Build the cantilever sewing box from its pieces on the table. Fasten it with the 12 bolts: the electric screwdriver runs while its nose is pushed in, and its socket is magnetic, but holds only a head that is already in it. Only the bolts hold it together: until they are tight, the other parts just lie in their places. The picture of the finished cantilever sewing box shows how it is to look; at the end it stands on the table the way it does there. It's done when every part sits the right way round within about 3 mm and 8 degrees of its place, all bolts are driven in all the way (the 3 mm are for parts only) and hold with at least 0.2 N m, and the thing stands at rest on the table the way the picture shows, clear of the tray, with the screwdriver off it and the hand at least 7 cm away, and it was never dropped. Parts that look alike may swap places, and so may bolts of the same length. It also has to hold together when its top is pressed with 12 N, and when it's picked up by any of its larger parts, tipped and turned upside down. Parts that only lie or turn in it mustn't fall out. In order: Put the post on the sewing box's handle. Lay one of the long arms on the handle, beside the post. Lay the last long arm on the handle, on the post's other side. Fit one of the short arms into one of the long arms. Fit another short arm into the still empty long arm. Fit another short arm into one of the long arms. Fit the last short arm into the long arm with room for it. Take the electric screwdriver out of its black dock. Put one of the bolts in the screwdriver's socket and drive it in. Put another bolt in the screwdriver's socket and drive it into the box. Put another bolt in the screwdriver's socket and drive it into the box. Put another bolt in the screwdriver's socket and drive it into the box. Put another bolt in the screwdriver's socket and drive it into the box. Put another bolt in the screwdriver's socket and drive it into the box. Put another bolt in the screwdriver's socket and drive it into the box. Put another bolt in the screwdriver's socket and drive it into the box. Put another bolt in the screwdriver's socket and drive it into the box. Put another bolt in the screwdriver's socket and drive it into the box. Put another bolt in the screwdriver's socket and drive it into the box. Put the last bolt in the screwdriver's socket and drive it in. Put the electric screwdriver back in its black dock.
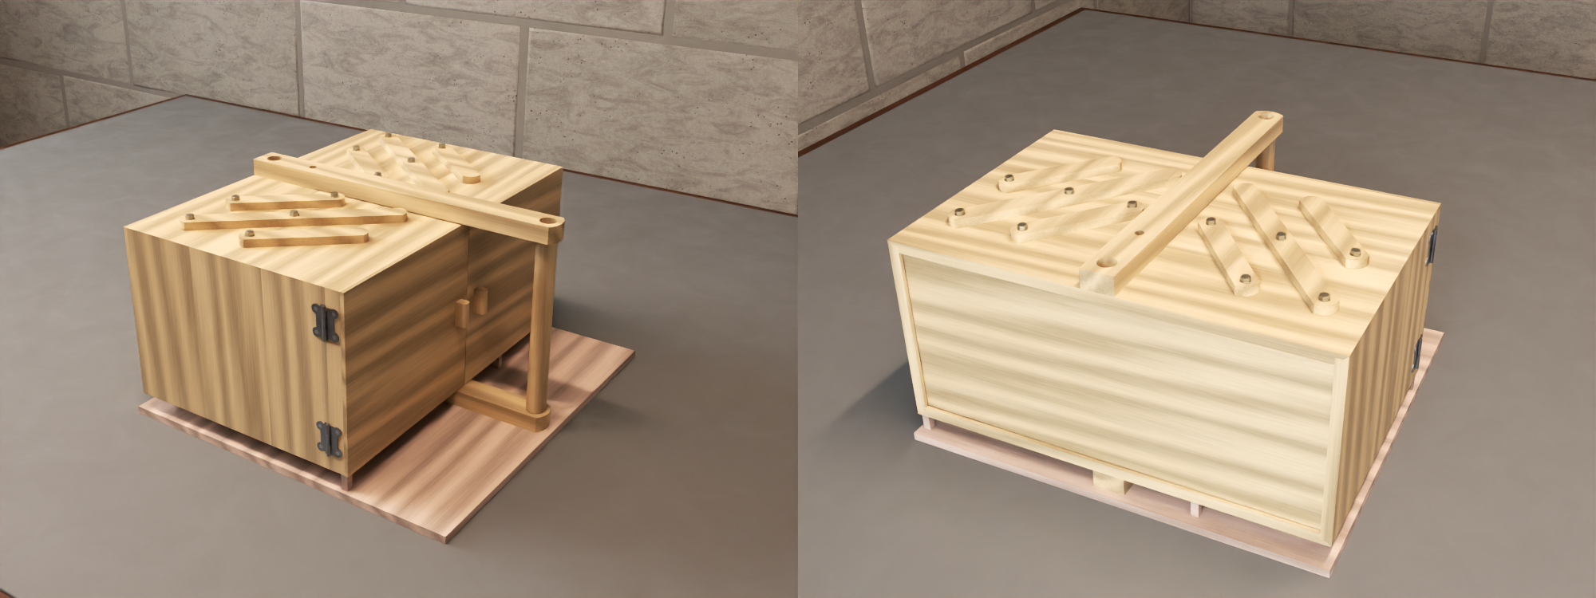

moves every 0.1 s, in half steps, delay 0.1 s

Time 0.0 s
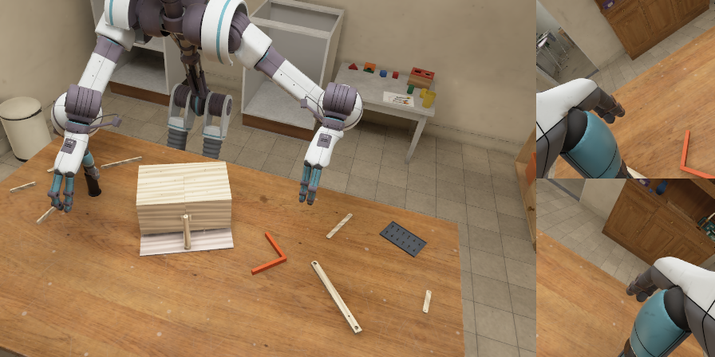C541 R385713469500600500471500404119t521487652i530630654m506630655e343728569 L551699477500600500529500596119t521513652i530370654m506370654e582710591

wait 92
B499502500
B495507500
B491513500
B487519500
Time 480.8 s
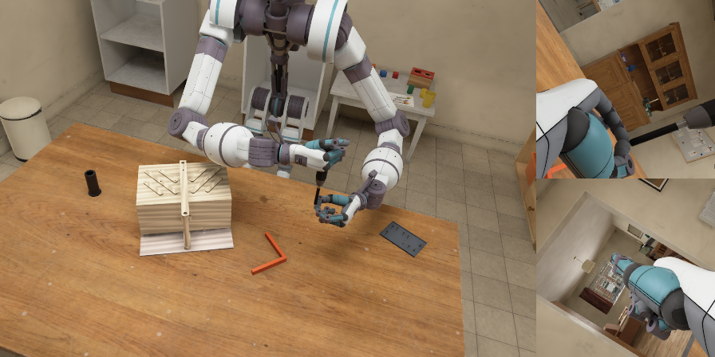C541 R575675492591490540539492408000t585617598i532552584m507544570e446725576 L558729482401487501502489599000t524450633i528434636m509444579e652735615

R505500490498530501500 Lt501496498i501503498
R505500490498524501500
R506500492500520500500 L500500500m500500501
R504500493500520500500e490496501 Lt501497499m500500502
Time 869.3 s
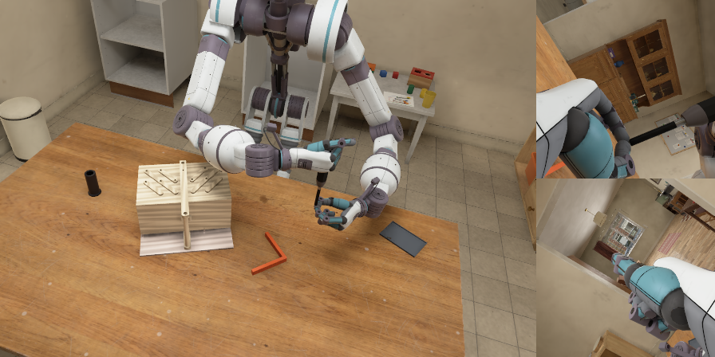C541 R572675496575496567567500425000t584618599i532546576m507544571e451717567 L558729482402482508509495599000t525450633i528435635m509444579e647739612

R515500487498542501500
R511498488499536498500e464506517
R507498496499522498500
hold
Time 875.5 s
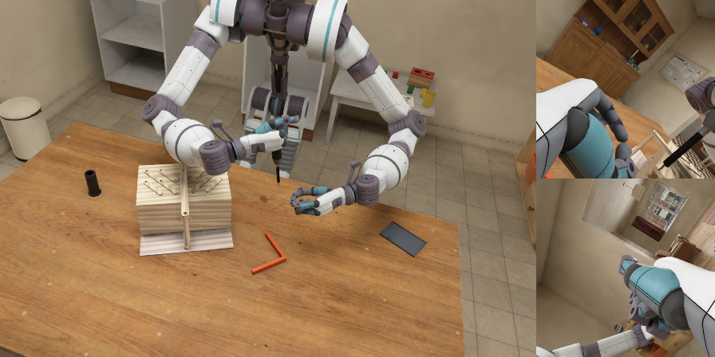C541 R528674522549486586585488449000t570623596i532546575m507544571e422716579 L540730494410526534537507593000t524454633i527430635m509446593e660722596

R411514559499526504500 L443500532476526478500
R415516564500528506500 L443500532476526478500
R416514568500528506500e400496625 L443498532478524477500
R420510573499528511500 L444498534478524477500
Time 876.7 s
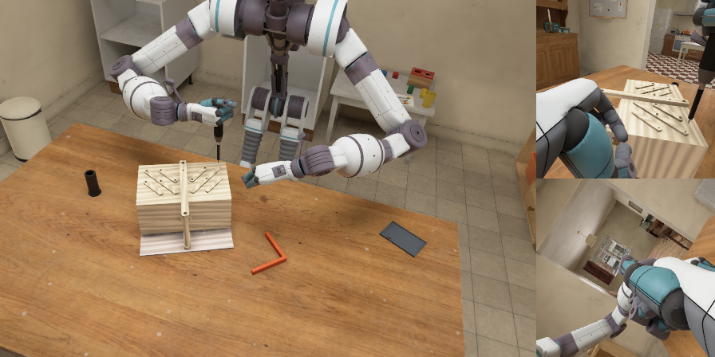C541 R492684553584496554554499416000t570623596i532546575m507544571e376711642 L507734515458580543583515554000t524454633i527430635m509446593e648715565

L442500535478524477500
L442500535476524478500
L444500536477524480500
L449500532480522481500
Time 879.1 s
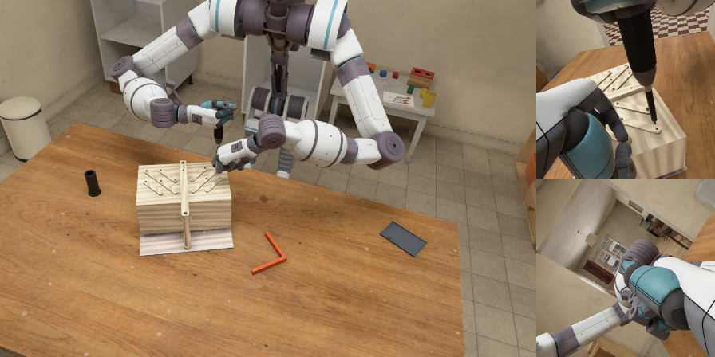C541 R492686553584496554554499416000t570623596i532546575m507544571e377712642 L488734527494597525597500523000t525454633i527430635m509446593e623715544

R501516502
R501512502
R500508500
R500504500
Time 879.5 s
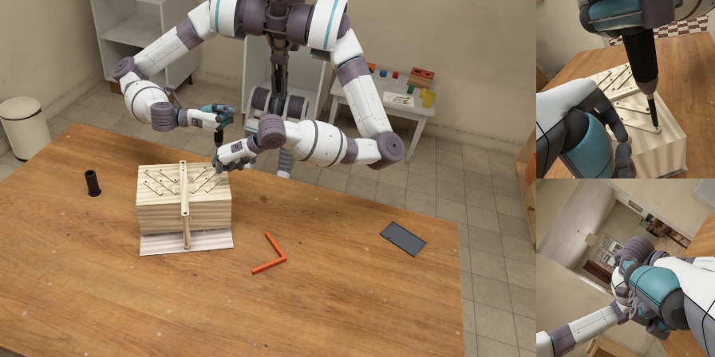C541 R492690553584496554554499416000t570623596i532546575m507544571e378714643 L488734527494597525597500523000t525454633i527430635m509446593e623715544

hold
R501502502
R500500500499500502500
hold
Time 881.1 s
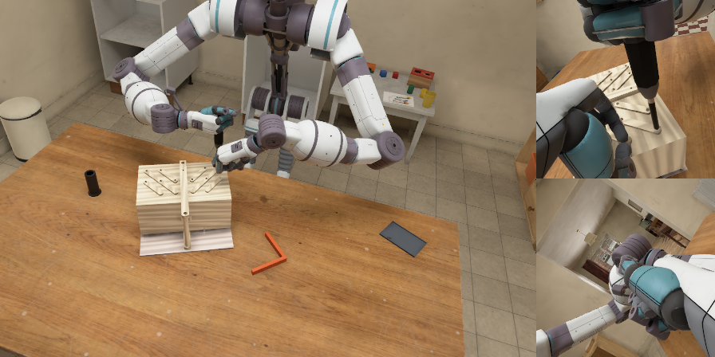C541 R492692553584497554554499416000t570623596i532546575m507544571e378714644 L488734527494597525597500523000t525454633i527430635m509446593e623715544

hold
hold
hold
hold
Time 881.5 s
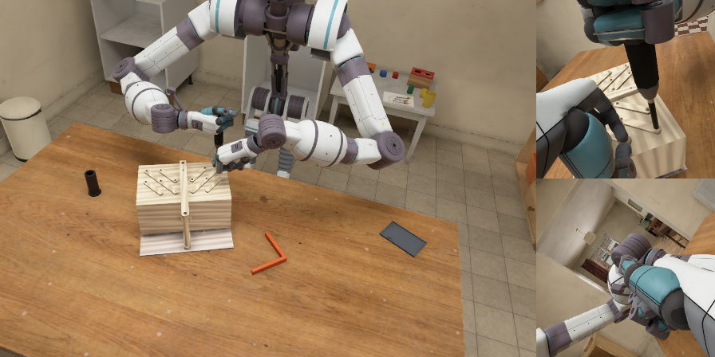C541 R492692553584498554554499416000t570623596i532546575m507544571e378714644 L488735527494597525597500523000t525454633i527430635m509446593e623715544

Re528540510
R500504500
R500506500
R499504498
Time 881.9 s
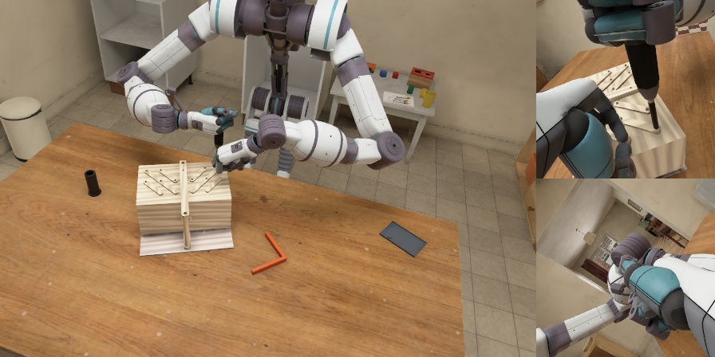C541 R493693553584498554554499416000t570623596i532546575m507544571e381719645 L488735527494597525597500523000t525454633i527430635m509446593e623715544

hold
hold
hold
Le495508504
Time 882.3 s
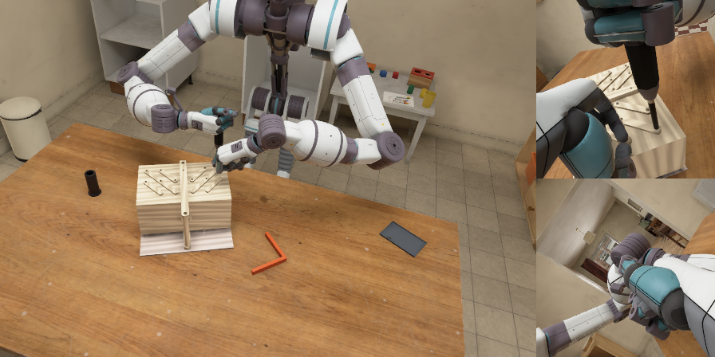C541 R492693553584498554554499416000t570623596i532546575m507544571e382719645 L488734527494597525597500523000t525454633i527430635m509446593e623715544

R500506500 Le482532518
Le468554533
Le460562540
R498504499 Le456560541
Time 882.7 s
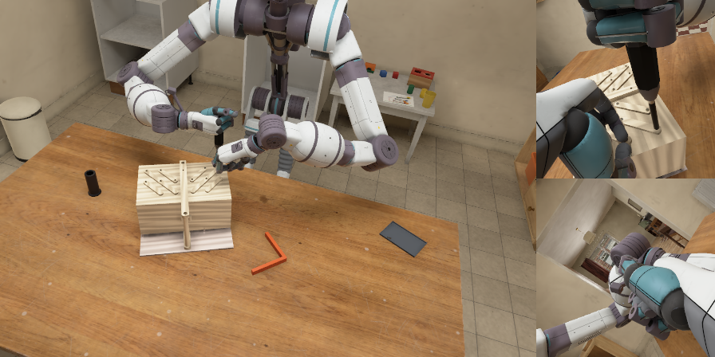C541 R493693553584498554554499416000t570623596i532546575m507544571e382719645 L488734527494597525597500523000t525454633i527430635m509446593e620721548

Le452560540
Le448558541
R499506498 Le442556543
Le447546537
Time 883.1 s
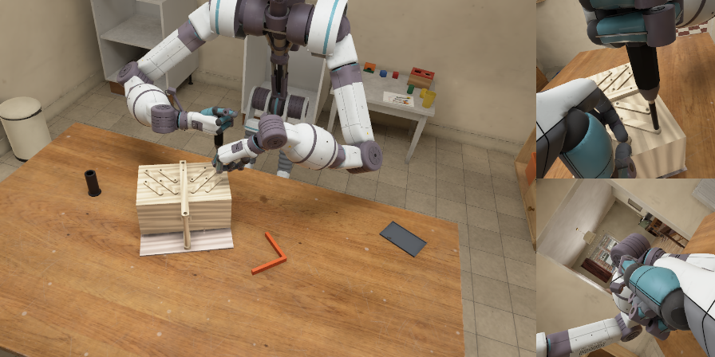C541 R492693553584498554554499416000t570623596i532546575m507544571e381719645 L488734527493596525597501523000t525454633i527430635m509446593e610733557

hold
hold
hold
R499506498
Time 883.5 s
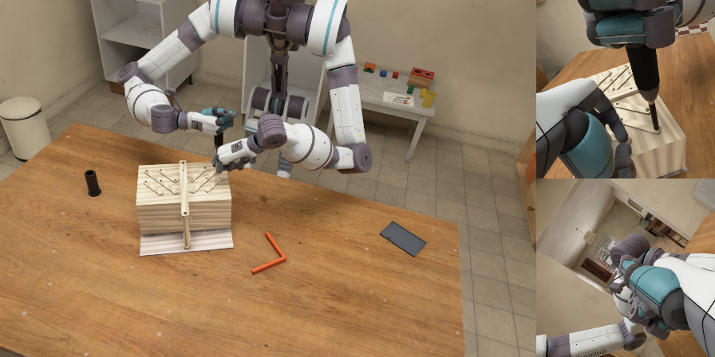C541 R492693553584498554554499416000t570623596i532546575m507544571e382719645 L488734527494597525597500523000t525454633i527430635m509446593e604739561

hold
hold
Lt500501500i500499500
R500506500 L510504499
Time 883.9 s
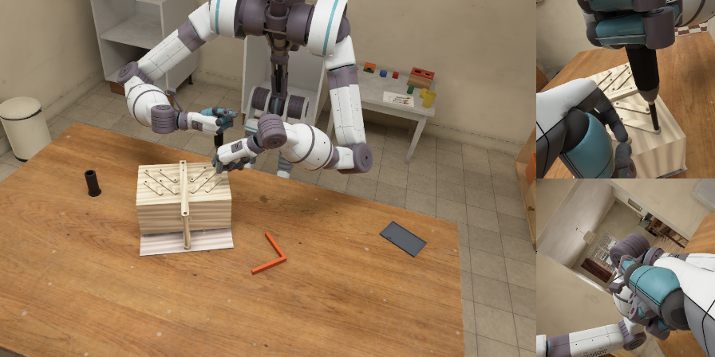C541 R492693553584498554554499416000t570623596i532546575m507544571e382719645 L488734527494597525597500523000t525454633i527430635m509446593e604739561

L522506497500498500500i500499500e517504514
L542512493500494500500
L559518488499492498500
R501506498 L581526486498490499500
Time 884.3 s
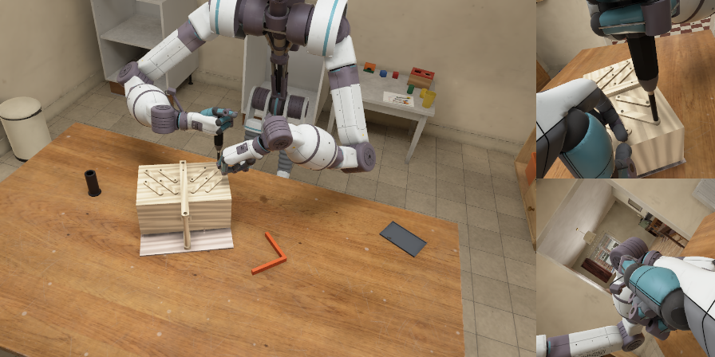C541 R492694553584498554554499416000t570623596i532546575m507544571e382719645 L494736527493597525597500525000t524455633i527429635m509446593e608740564

L596528485498488499500
L604528485498488499500
L604526483498488499500e588486557
L602526483498488499500
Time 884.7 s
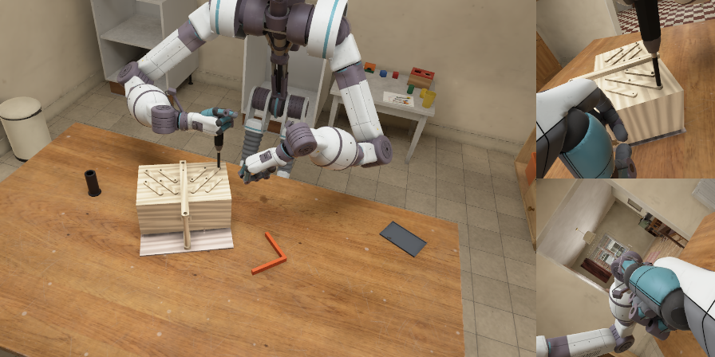C541 R493694553584499554554499416000t570623596i532546575m507544571e382719645 L514741523492597522594500533000t524455633i527429635m509446593e625738573

L602528485497486497500
L604526483497486497500
R500506500 L604526483498488499500e573472561
L603526481498488499500
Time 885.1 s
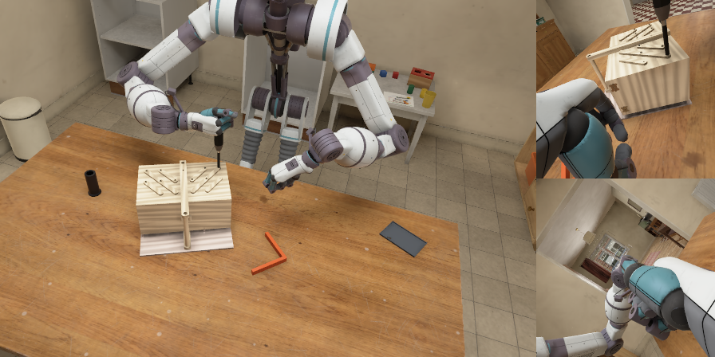C541 R492694553584498554554499416000t570623596i532546575m507544571e382719645 L535747520491598519591500542000t524455633i527429635m509446593e643733585

L604528483497488497500
L604528483497488497500e559468562
R499506498 L604530485498488499500
L604530485498486499500
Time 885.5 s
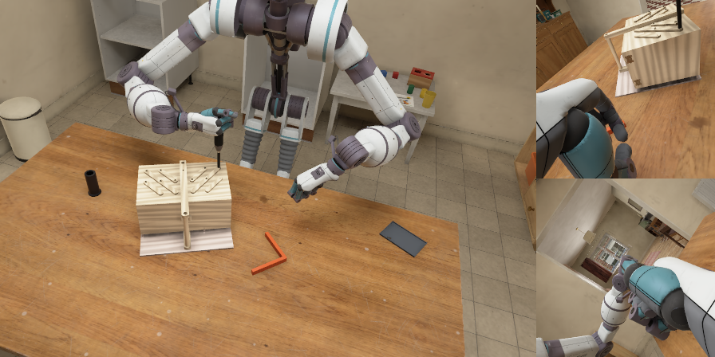C541 R492694553584499554554499416000t570623596i532546575m507544571e382719645 L556752516490598516587501549000t524455633i527429635m509446593e656727598

L602530483497486497500
L601528482497488497500e530480551
L600528480497488497500
R498506499 L601528482497488497500
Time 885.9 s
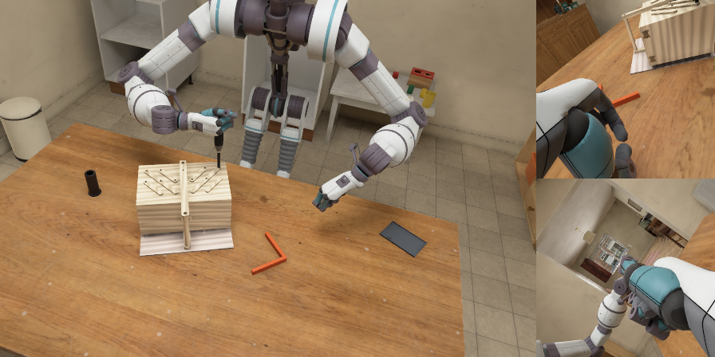C541 R493694553584499554554499416000t570623596i532546575m507544571e382719645 L578758513489599513582501557000t524455633i527429635m509446593e665721611

L604528483497488497500
L604528485498486499500e512492545
L606526484498486499500
L604526485497488497500
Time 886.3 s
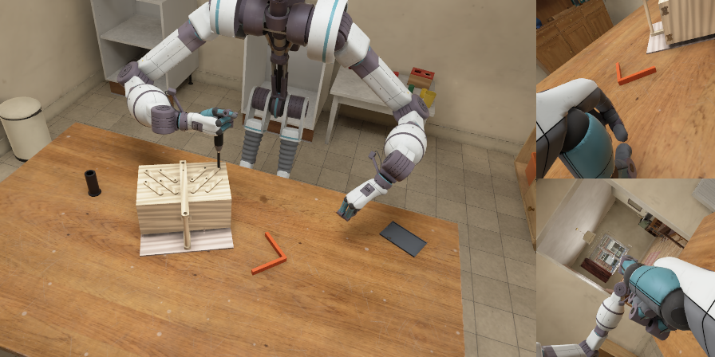C541 R492694553584499554554499416000t570623596i532546575m507544571e382719645 L599764509488599510576502565000t524455633i527429635m509446593e669719621

L602526485497488497500
L600528484497486497500
L601528482497486497500
L597526483497488497500
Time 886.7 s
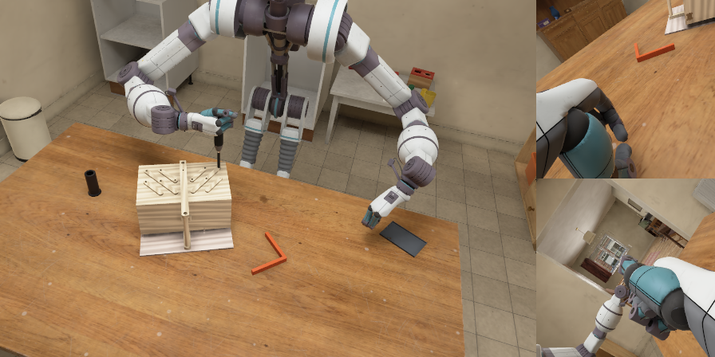C541 R492694553584499554554499416000t570623596i532546575m507544571e382719645 L620769506489599507570503572000t524455633i527429635m509446593e670718628

L591528484498488499500
L576528487498490499500
L559526488499492496500
L535520491499496496500
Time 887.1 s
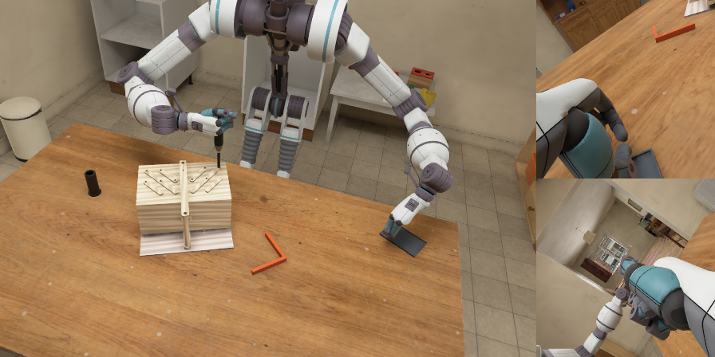C541 R492694553584499554554499416000t570623596i532546575m507544571e382719645 L638775503488599505564504577000t524455633i527429635m509446593e670718630

L517512493
hold
L500502500
hold
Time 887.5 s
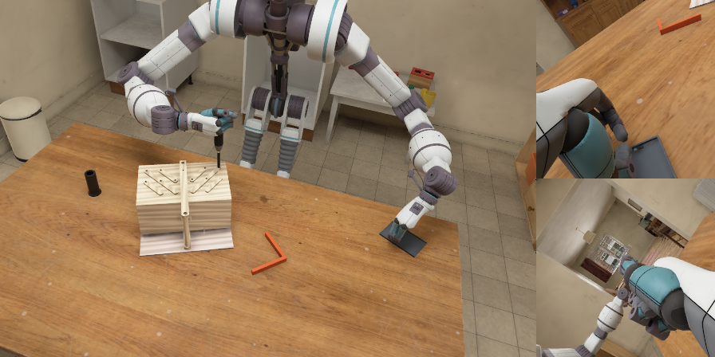C541 R492694553584499554554499416000t570623596i532546575m507544571e382719645 L642777502490599504563504577000t524455633i527429635m509446593e670718629

hold
hold
hold
R499506498
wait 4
L498502501
L494506502
L490510503
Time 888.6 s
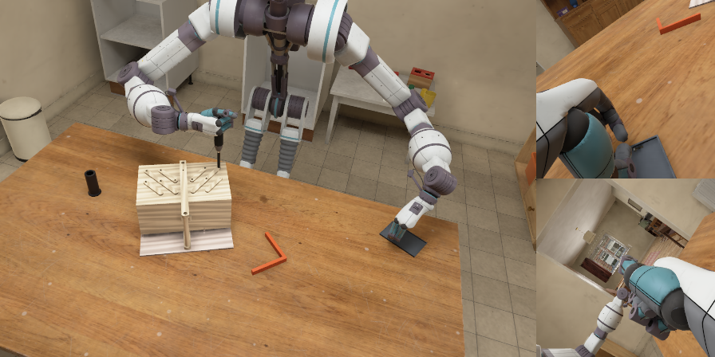C541 R492694553584499554554499416000t570623596i532546575m507544571e382719645 L642777502490599504563503577000t524455633i527429635m509446593e670718629

L487516504
L485520505
L489522504
L492518500
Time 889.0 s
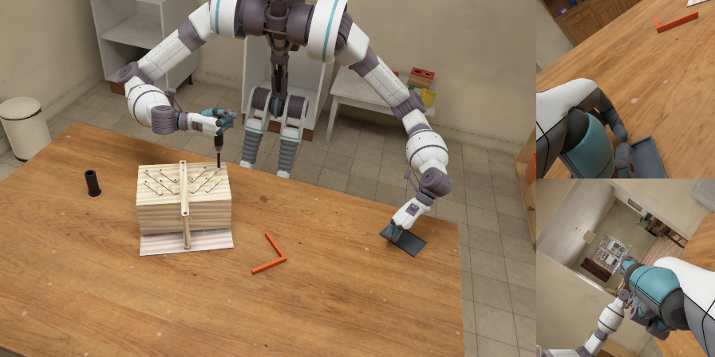C541 R492694553584499554554499416000t570623596i532546575m507544571e382719645 L639780503490599504563503577000t524455633i527429635m509446593e668719630

L496516499
L498512501
L500508500
L502504501
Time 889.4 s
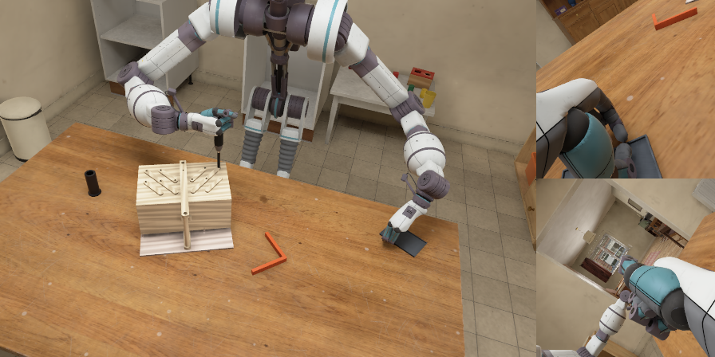C541 R492694553584499554554499416000t570623596i532546575m507544571e382719645 L638783503490599504563503577000t524455633i527429635m509446593e667721630

L503502503
L506502506
L507502510
L507502510
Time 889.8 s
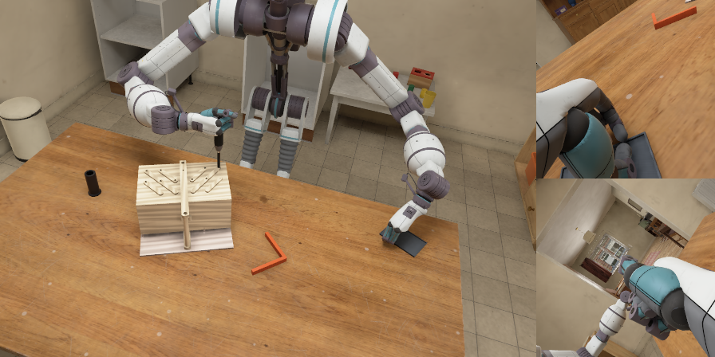C541 R492694553584499554554499416000t570623596i532546575m507544571e382719645 L639784504490599504563503577000t524455633i527429635m509446593e667721631

L507504508
L506504506
L506504506
L506502506i500499501
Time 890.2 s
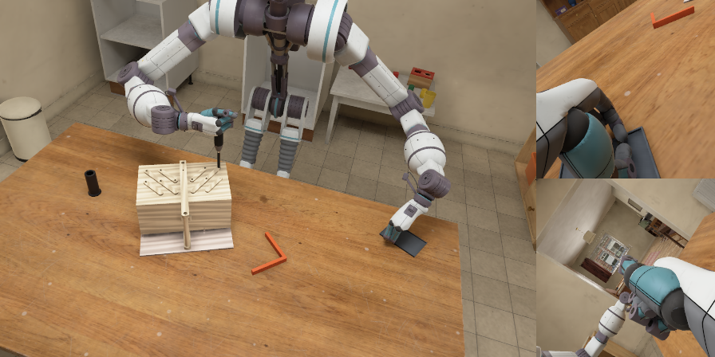C541 R492694553584499554554499416000t570623596i532546575m507544571e382719645 L640784506490599504563504577000t524455633i527429635m509446593e667721633

L506502505i499499501
L503502503
L502498501i499499501
L502492499t500499500i500501500
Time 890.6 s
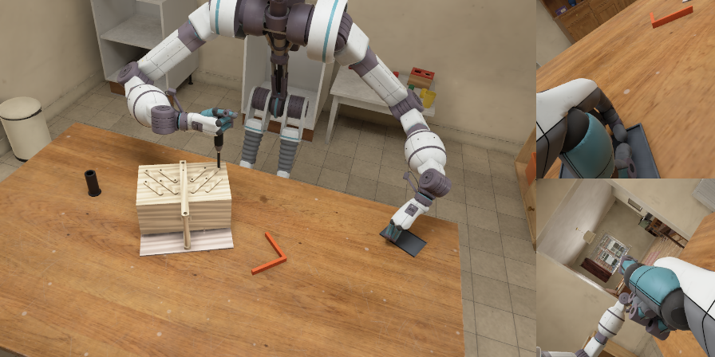C541 R492694553584499554554499416000t570623596i532546575m507544571e382719645 L641784507490599504563504577000t524455633i527428636m509446593e668720634

L503484497t500497499i501503499m500500498
L507480496t499499500i500501500m500500499
L514474491
L518476490t500501500m500500501
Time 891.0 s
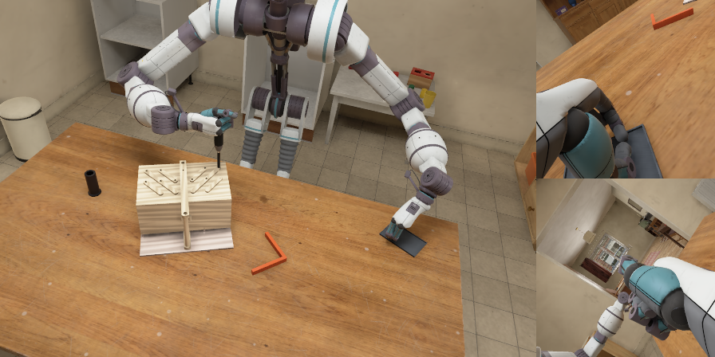C541 R492694553584499554554499416000t570623596i532546575m507544571e382719645 L642782507490599504563503577000t524453633i527430635m509446592e669719634

L514484491
L509492495
L506496498
hold
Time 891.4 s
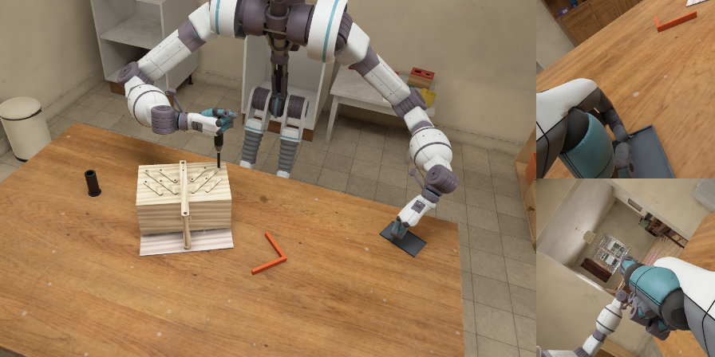C541 R492694553584499554554499416000t570623596i532546575m507544571e382719645 L645778505490599504563503577000t524454633i527429636m509446593e670718633

hold
L499500498
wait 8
L499500498500498500500t500503500i500497499
L496500493500492500500
L495498489500488500500
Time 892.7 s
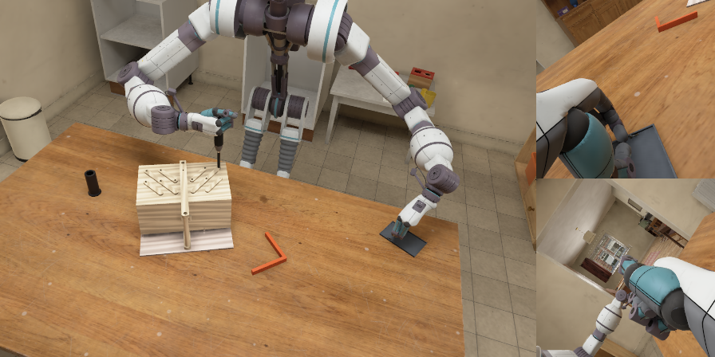C541 R492694553584499554554499416000t570623596i532546575m507544571e382719645 L645778505490599504563503578000t524455633i527429636m509446593e670717633

L493498485500484500500
L493498483500484500500
L493498483500486500500
L494498487500488500500
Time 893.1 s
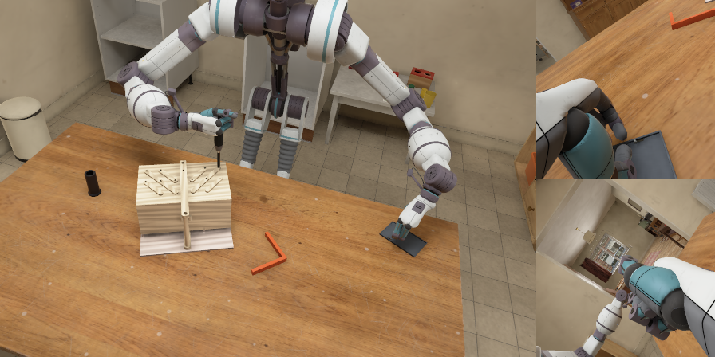C541 R492694553584499554554499416000t570623596i532546575m507544571e382719645 L644777502489599503555503584000t524457633i527426635m509446593e669719633

hold
hold
hold
hold
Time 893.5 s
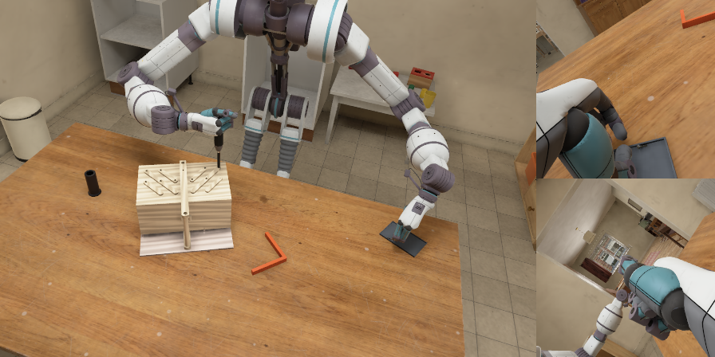C541 R492694553584499554554499416000t570623596i532546575m507544571e382719645 L643777501489599503550503586000t524457633i527426635m509446593e668719632

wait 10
L500502500499494498500
L498502501499486498500
L497500503501476496500
L495498504502466493500e479522527
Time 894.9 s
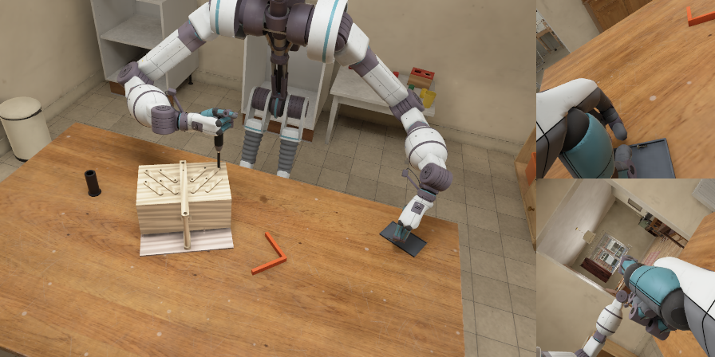C541 R492694553584499554554499416000t570623596i532546575m507544571e382719645 L643777501490599502545503589000t524457633i527426635m509446593e668720634

L493498504501454489500
L491500505499446490500
L491500505499444490500
L491500505500442492500e424568519
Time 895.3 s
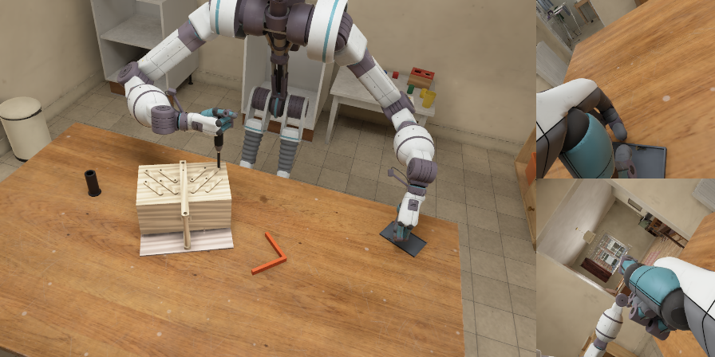C541 R492694553584499554554499416000t570623596i532546575m507544571e382719645 L642777502495600500513501599001t524457633i527426635m509446593e662726640

L491500505500440494500
L491500505498440494500
L493500504497442497500
L491502505498442499500
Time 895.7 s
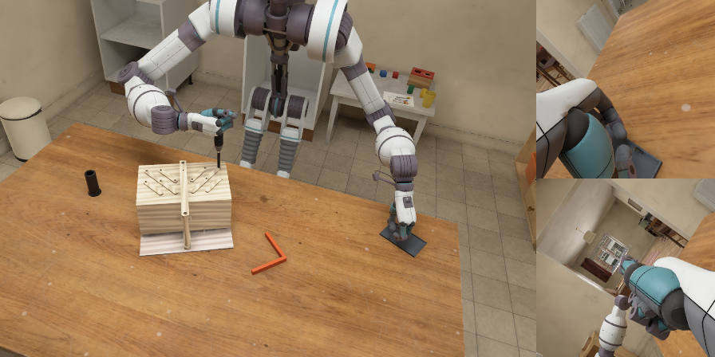C541 R492694553584499554554499416000t570623596i532546575m507544571e382719645 L641777503499600498471501596001t524457633i527426635m509446593e646740642

L491502505498440499500
L491502505498440499500
L493500504498440499500
L494500506498440499500
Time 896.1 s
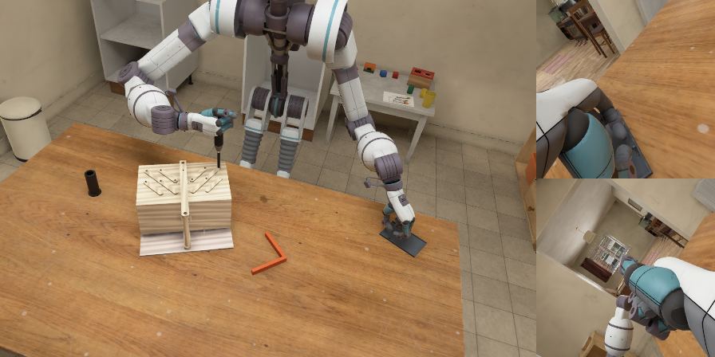C541 R492694553584499554554499416000t570623596i532546575m507544571e382719645 L640777504499600495435503576001t524457633i527426635m509446593e626752640

L492500507498440499500
L491502505498442499500e437524459
L491502505498442501500e466512458
L494502506500440500500e467510454
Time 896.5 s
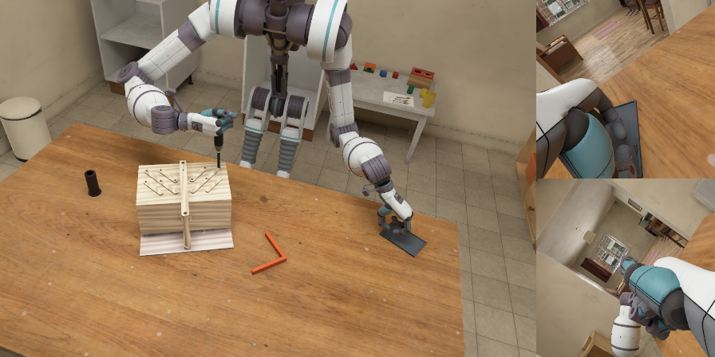C541 R492694553584499554554499416000t570623596i532546575m507544571e382719645 L639777506501600491410504542001t524457633i527426635m509446593e609759633

L493502504498440501500e478504450
L490502503498442501500e475504447
L493502504500448500500
L492500502500454500500
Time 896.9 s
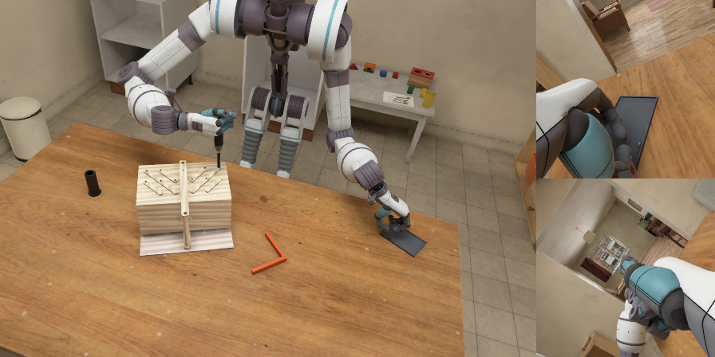C541 R492694553584499554554499416000t570623596i532546575m507544571e382719645 L638777507503599489400504502001t524457633i527426635m509446593e603760624

L494502502502466499500
L496500499502478499500
L498502501502488499500
hold
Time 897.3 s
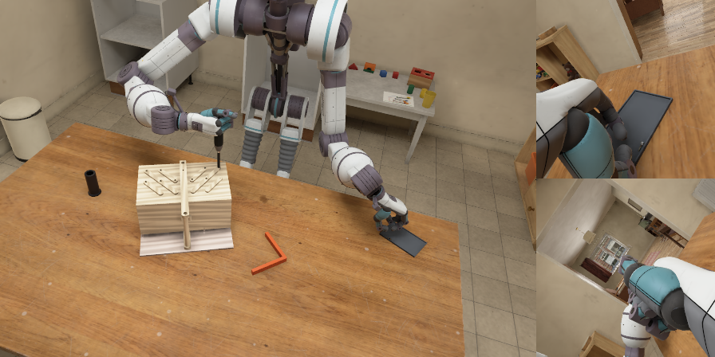C541 R492694553584499554554499416000t570623596i532546575m507544571e382719645 L637777507506599490402503480001t524457633i527426635m509446593e595761617

hold
hold
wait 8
L501504496
L504508493
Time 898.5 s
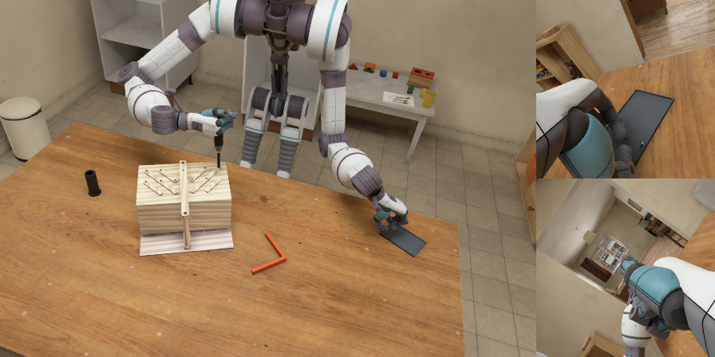C541 R492694553584499554554499416000t570623596i532546575m507544571e382719645 L637777508506599490402504479001t524457633i527426635m509446593e595762616

L509514489e509498495
L512520486
L513522488
L508522491
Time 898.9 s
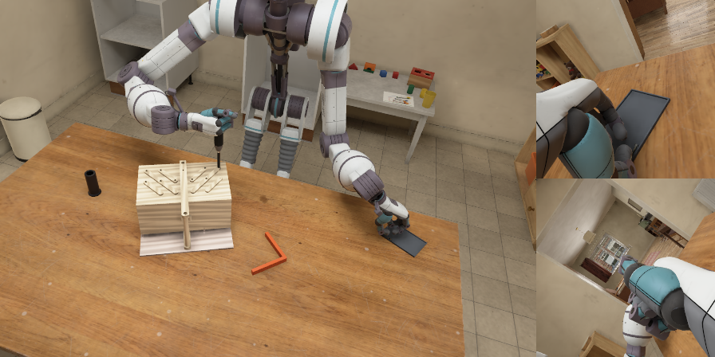C541 R492694553584499554554499416000t570623596i532546575m507544571e382719645 L639780505506599491402504479001t524457633i527426635m509446593e596761615

L505518494
L501512496
L499508498
L498506501
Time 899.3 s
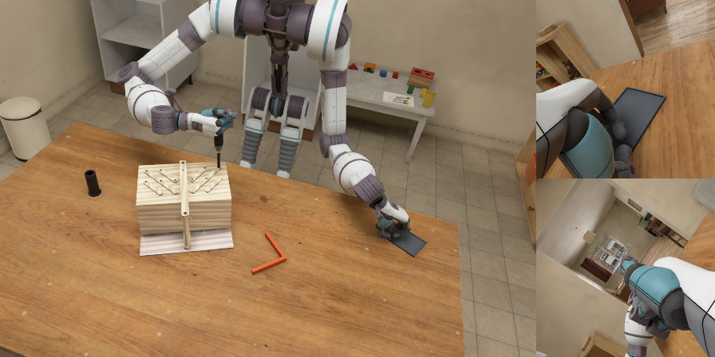C541 R492694553584499554554499416000t570623596i532546575m507544571e382719645 L640783504506599491402504479001t524457633i527426635m509446593e596761614

L500504500
L504502501
L509502501
L511504503
